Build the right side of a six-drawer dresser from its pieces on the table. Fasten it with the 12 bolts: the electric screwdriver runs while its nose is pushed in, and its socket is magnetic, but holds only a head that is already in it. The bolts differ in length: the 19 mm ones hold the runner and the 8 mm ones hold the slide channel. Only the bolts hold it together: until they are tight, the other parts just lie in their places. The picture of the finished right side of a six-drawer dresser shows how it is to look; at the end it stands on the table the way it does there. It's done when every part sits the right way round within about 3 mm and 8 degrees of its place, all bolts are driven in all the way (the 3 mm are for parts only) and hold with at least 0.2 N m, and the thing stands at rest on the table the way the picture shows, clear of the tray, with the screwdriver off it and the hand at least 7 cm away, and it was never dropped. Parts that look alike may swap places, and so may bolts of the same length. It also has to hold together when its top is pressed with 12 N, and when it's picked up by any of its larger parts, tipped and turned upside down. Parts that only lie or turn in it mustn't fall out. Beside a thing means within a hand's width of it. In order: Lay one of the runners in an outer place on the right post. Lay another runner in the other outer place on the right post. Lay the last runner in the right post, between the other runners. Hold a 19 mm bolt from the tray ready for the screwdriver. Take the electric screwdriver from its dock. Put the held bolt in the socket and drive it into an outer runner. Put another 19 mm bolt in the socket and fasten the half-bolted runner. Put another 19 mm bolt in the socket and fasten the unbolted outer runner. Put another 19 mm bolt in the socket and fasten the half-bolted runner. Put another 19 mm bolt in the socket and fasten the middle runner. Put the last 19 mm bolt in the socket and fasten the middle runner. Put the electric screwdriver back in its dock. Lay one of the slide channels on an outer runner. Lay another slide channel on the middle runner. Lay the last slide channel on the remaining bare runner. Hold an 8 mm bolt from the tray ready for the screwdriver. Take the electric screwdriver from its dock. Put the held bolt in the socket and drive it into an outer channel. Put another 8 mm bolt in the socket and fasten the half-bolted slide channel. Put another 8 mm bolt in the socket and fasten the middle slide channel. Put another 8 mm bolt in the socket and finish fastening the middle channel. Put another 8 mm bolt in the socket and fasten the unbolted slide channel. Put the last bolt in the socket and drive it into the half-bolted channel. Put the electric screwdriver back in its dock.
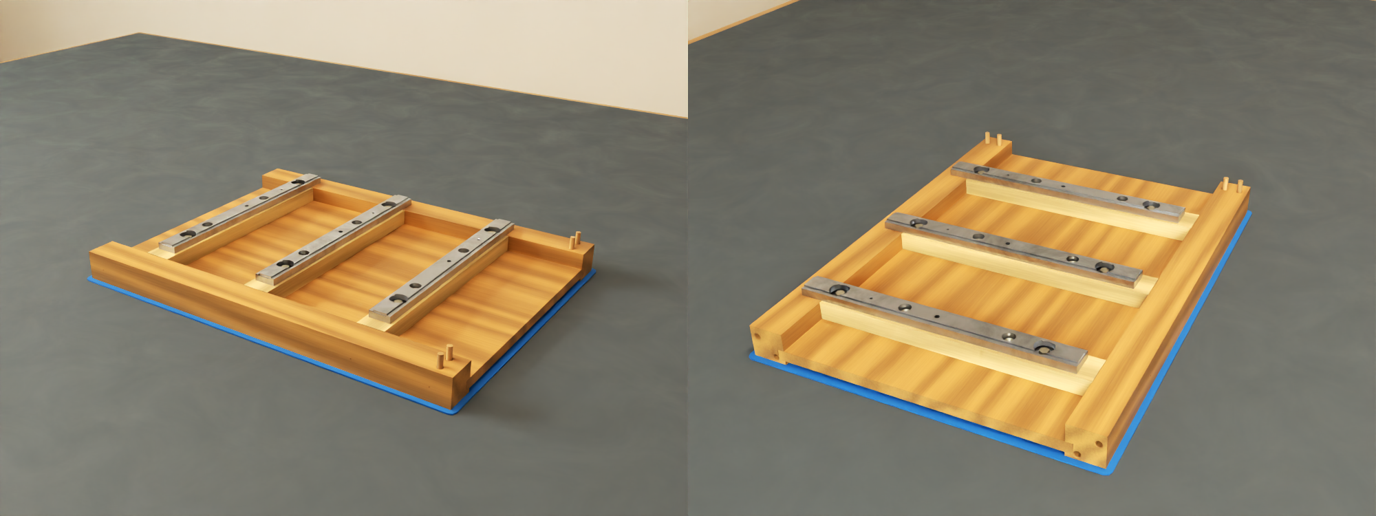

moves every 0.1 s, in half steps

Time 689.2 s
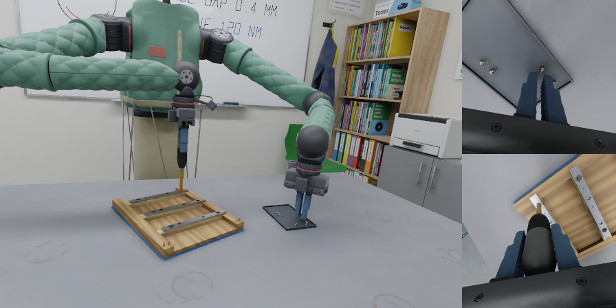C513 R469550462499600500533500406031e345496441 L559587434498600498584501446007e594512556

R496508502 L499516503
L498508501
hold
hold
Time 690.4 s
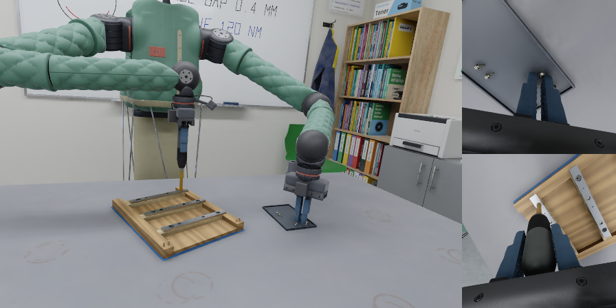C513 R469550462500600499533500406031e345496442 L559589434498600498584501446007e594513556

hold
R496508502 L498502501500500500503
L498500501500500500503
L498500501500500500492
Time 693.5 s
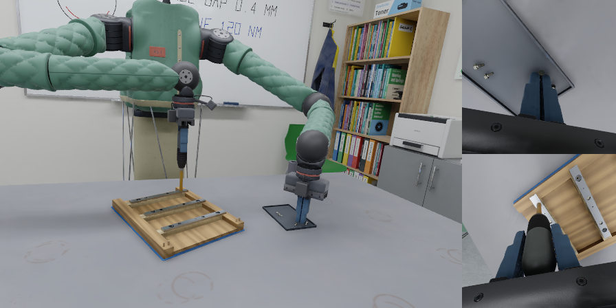C513 R469550462500600500533500406031e345496442 L559589434498600498584501446002e594513556

hold
hold
hold
hold
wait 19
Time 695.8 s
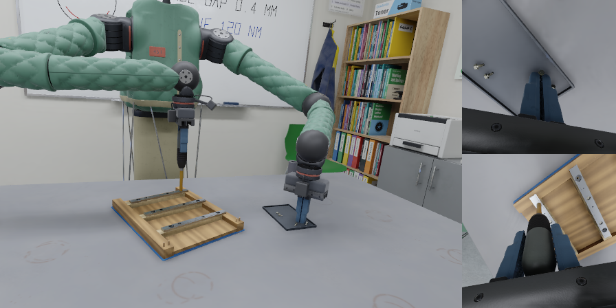C513 R469550462500600500533500406031e345496442 L559589434498600498584501446002e594513556

hold
hold
hold
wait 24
L494486501
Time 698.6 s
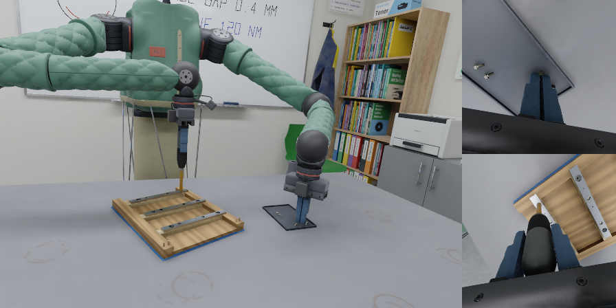C513 R469550462500600500533500406031e345496442 L559589434498600498584501446002e594513556

L489458501
L479444499488520497500
R497508504 L466454498472556491500
R497500504 L452474501459580484500e520488533
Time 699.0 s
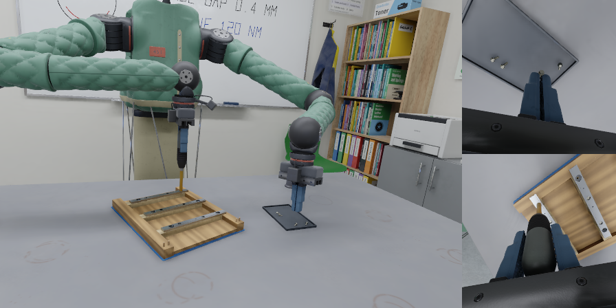C513 R469550462500600500533500406031e345496442 L554580434500599485566489426002e597510559

R499488503 L445482500456586477500
R498470501 L441482502455588470500
R498454501 L439480502457584465500
R514440491 L437476503457582456500
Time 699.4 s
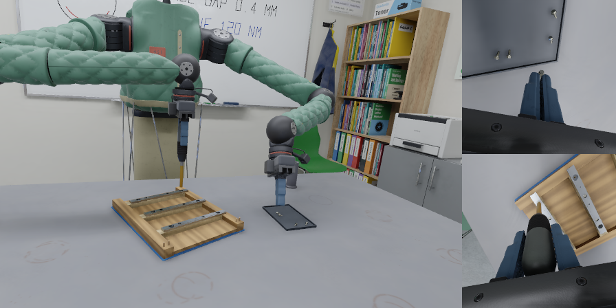C513 R469543462500600500533500406031e345494441 L542577434502588453505453412002e601507568

R541440474 L437478503456576450500
R567446459 L437480503457574443500
R580454453 L440482504458570436500
R581460451 L440480504458562431500
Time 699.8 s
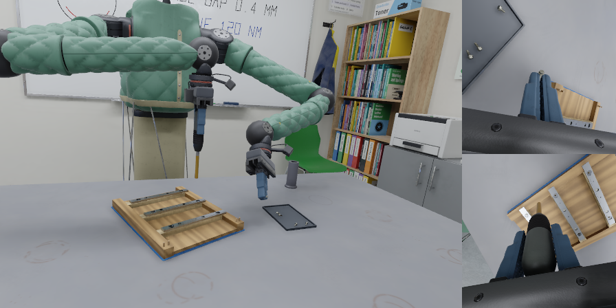C513 R484533453499600500533501406031e358488437 L529573434504568427439444444002e603507572

R579460451 L440478504459556429500
R578460450 L438476505459550424500
R576458451 L439476507460544421500e484520481
R576458451 L446480508464534429500
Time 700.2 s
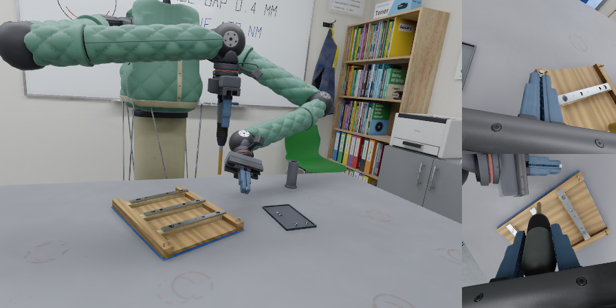C513 R502525442499600501533501406031e374483436 L517569435505541409403480485002e601511571

R573464452 L461484505472522447500
R557482462 L476490505484512466500
R534510477 L488492503492506484500
R511522490
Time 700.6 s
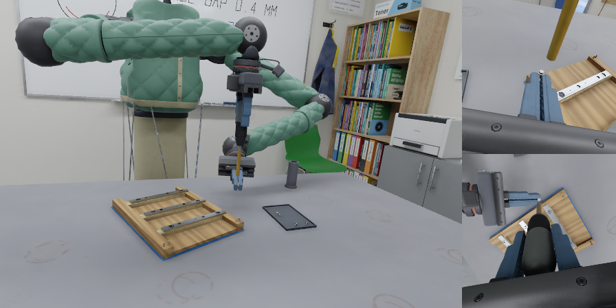C513 R512525435499600500533500406031e386480436 L513568436505530405400500495002e599513569

R498512496
hold
R496496502502500499500
hold
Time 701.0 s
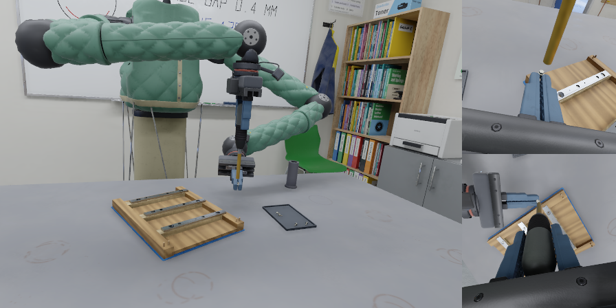C513 R512526435500600501533501406031e386481436 L513568436505530405400499495002e599513569

hold
hold
hold
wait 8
L498496501499500498500
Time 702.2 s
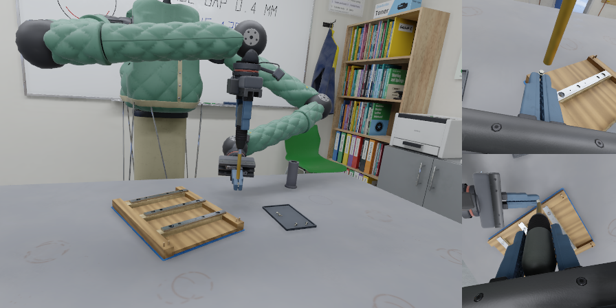C513 R512526435500600501533501406031e386481436 L513568436505530405400499495002e599513569

hold
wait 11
R500496504
R503498505
R503504505
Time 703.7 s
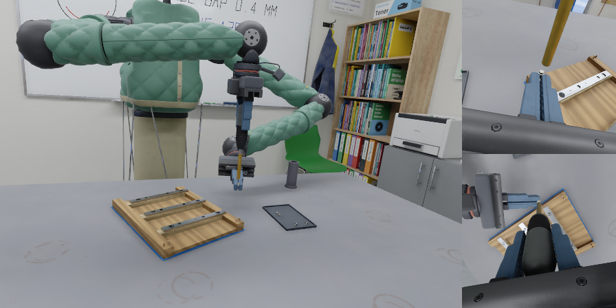C513 R513526435500600501533501406031e386481436 L513568436505530405400500495002e599513569

R499508503
R496508502
R496506502
R499504503
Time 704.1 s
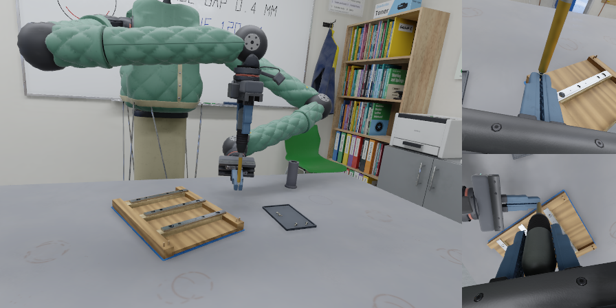C513 R513529435500600501533501406031e386482437 L513568436505530405400500495002e599513569

R499500503
R497498504
hold
R496498502
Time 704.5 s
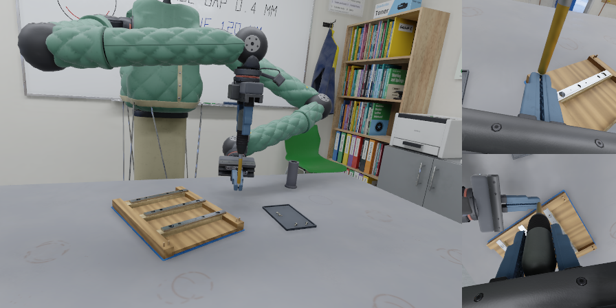C513 R513529436500600500533500406031e387482437 L513568436505530405400500494002e599513569

R497498499
hold
R496496502
R497496504
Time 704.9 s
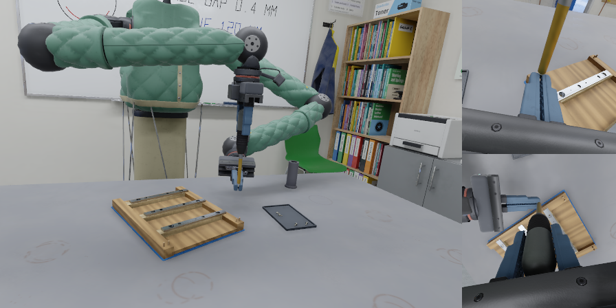C513 R513529435500600501533501406031e387482437 L513568436505531405400500495002e599513569

hold
hold
hold
Re508488498
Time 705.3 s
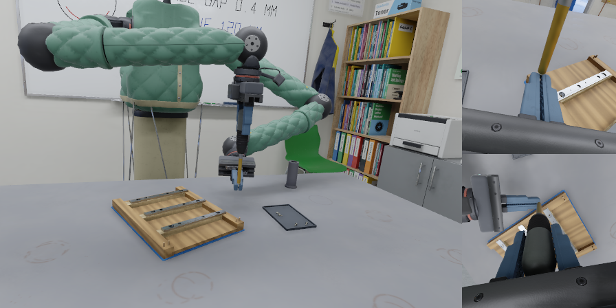C513 R513529435500600501533501406031e387482437 L513568436505531405400500495002e599513569

hold
hold
hold
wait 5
R496498502500516500500
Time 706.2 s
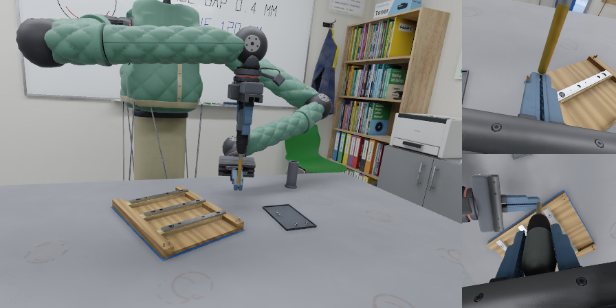C513 R513529435500600501533501406031e386480436 L513568436505530405400500495002e599513569

R496498502500540500500
R498498501500554500500
R498496501500556500500
R496496502500556500500
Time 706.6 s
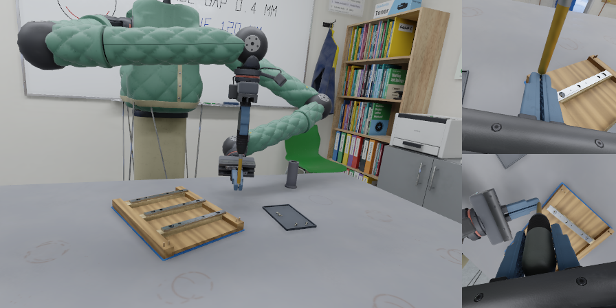C513 R513529435500600501500501400031e387482437 L513568436505530405400500494002e599513569

R497496504500558500500
R496496502500556500500
R498496501500554500500
R498496501500556500500
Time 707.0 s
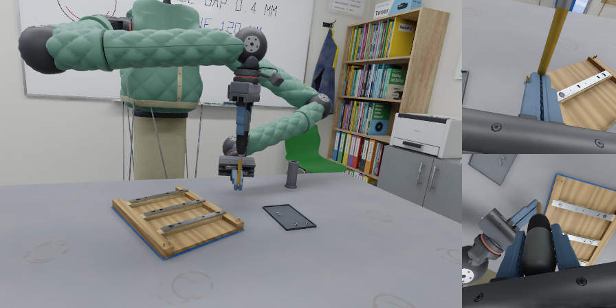C513 R513529435500600501459501409031e387484437 L513568436505530405400500495001e599513569

R498496501500556500500
R496496502500538500500
R497496504500516500500
hold
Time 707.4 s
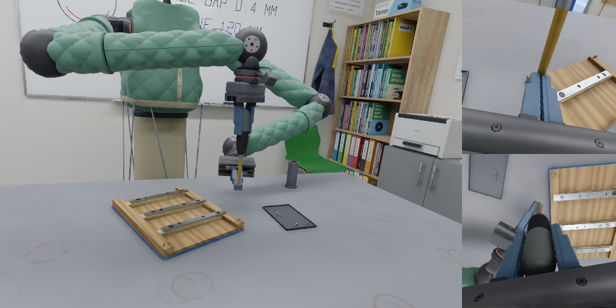C513 R513530435500600501435501424031e387486438 L513568436505530405400500495001e599513569

R496496502500500500500
Re509494500
hold
hold
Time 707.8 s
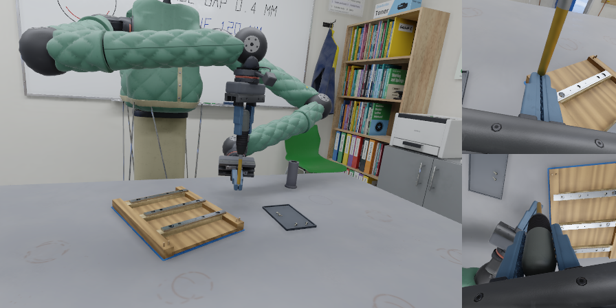C513 R513530435500600501435501424031e387485437 L513568436505530405400500495001e599513569

R499498503
hold
R496498502
R496498502
